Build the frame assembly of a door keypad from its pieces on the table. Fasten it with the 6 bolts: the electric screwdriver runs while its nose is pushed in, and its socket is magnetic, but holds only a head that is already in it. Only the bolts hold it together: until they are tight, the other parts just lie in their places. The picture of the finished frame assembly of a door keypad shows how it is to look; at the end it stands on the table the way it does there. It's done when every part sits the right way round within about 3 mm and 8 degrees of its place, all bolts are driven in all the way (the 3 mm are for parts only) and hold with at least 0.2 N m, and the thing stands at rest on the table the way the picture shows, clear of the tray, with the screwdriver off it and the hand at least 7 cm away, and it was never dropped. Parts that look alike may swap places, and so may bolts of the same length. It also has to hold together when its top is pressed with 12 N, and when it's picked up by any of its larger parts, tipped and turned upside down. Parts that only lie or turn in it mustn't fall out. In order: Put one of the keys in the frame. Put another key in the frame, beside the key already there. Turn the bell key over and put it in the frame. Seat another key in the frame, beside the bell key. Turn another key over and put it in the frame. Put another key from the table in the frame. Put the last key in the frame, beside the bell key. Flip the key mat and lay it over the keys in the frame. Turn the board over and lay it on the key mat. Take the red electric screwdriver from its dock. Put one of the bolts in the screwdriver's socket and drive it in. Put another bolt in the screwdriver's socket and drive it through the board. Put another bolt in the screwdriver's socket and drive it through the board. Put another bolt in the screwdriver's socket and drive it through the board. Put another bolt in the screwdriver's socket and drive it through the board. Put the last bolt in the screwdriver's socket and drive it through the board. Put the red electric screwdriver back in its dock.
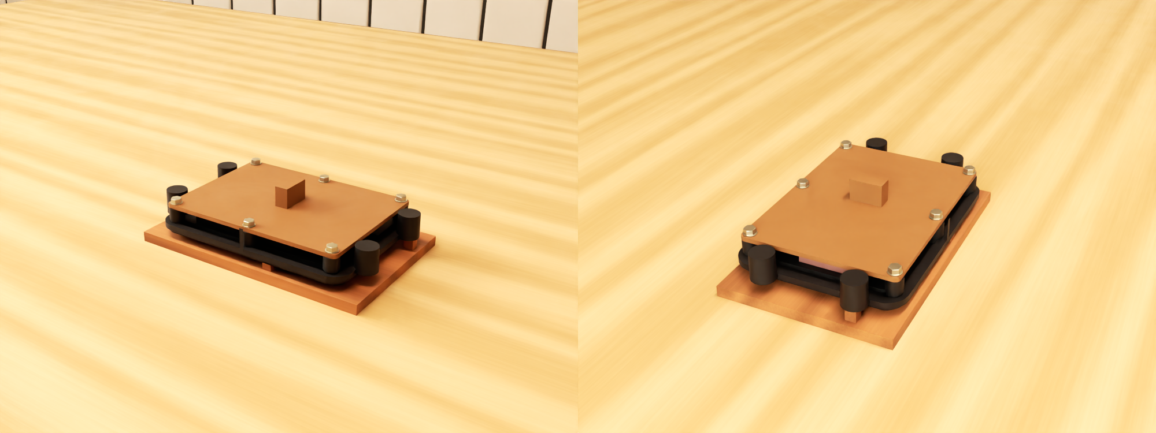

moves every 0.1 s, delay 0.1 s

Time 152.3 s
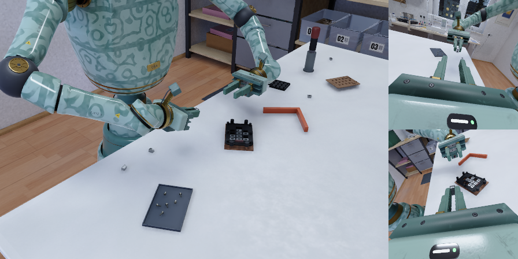C534 R501637480562534571574506433010e404590436 L528634501433500425425500567029e550605607

R538491530511501485500
R533494527509501489500
R526497522506501493500e524518517
R518499517503500496500
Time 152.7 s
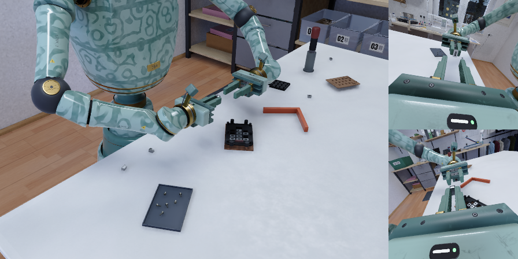C534 R519633494566504575575501434010e416605446 L528634501433500425425500567029e550605607

R510501511
R505501506
R502500503500501500500
hold
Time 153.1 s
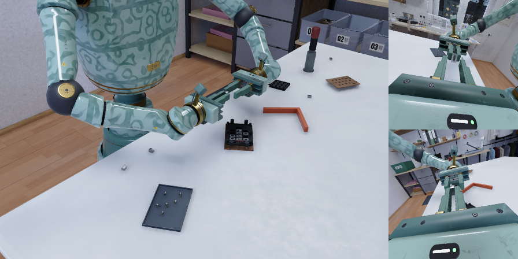C534 R525633499566500575575500434010e421608449 L528634501433500425425500567029e550605607

hold
hold
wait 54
L499500500500500500492
L498499500
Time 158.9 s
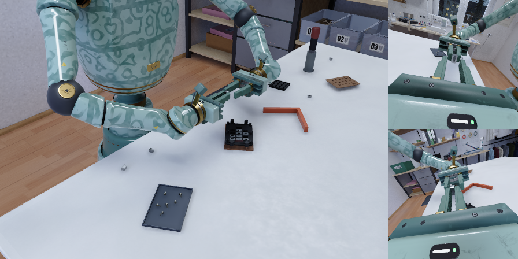C534 R525633499567500575575500433010e421608449 L528634501433500425425500567029e550605607

L496498499
L495498497500500499500
L495499496
L496499497
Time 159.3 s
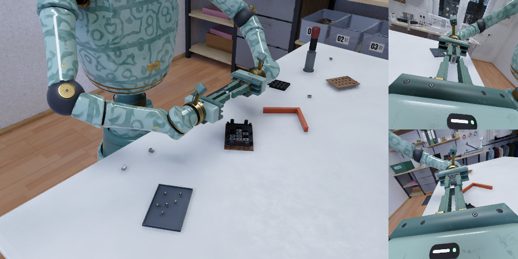C534 R525633499567500575575500433010e421608449 L526633501433501425425500567021e550605607

L497499498
hold
hold
hold
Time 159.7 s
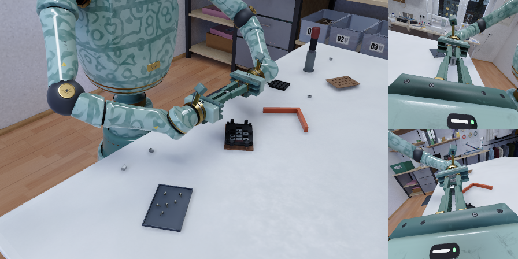C534 R525633499567500575575500433010e421608449 L525633500433501425425501567021e549605607

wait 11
L499499500500500500495
hold
hold
hold
L500500501500500500491
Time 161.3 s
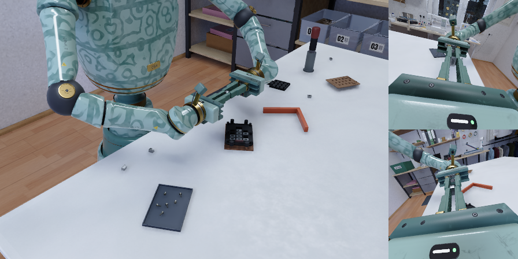C534 R525633499567500575575500433010e421608449 L525633500433501425425501567016e549605607

hold
hold
hold
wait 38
R500499499500500500508
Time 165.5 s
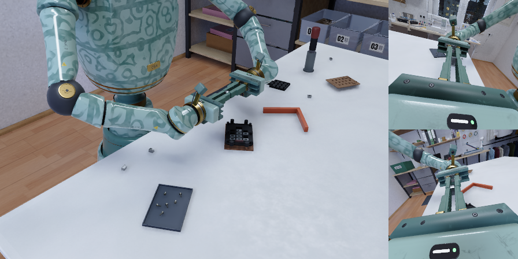C534 R525633499566500575575500434010e421608449 L525633500434501425425501566012e549605607

hold
hold
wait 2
R497500498
R493500494500500500532 L501500501
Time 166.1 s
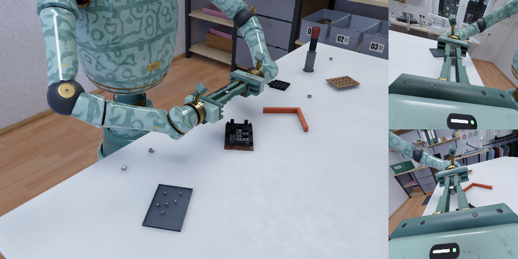C534 R525633499566500575575500434018e421608449 L525633500433501425425501567012e549605607

R484501487496500501500 L502500502501500500500
R475504482491500502500 L503499503
R466508479483499504500 L503500504505501502500
R461512479476498507500 L504502505512501504500
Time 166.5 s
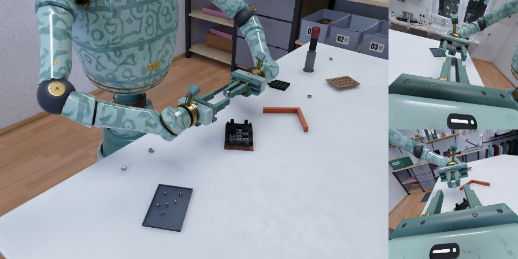C534 R519633494567506574575497433050e415605446 L526633501433501425425500567012e550605607

R458515480470496509500 L504505504520502506500
R456516480467493510500 L504507502527502508500
R455516480467492510500 L504508501533501509500e520470489
R454517480467490511500e496443482 L504509501536499508500
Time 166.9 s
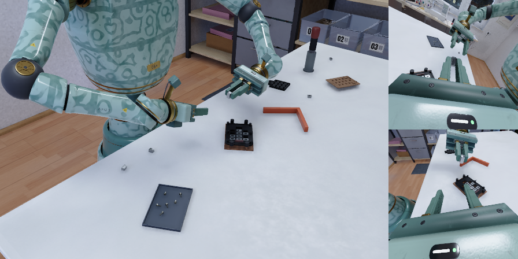C534 R501639485560543568579480442050e404586435 L528635502431515429428475565012e554599606

R454517480467489513500 L504509501536497507500
R455517479468488514500 L504509501536496505500
R455518479469486515500e503474497 L504509501535493504500
R454519479470485517500e500491499 L504510501534490502500
